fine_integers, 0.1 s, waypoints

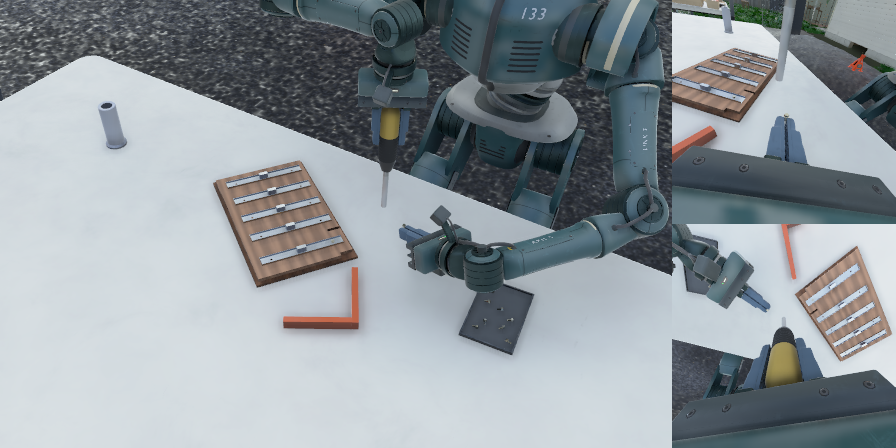R 423 -59 1020, -1 0 -100, 51 -86 0, 33. L 433 0 825, -39 -85 -36, -90 44 -5, 2. Base. Camera 1266 364 1692, -62 -39 -68, -54 84 1
42328,-5916,101954,30291,8302,-97,3257,43273,-8,82479,10464,-17361,7776,186,0,0,0

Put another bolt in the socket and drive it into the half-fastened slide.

41485,-4796,101734,30336,8269,-174,28,42487,-3189,82714,10404,-16165,7883,0,-36,-32,4
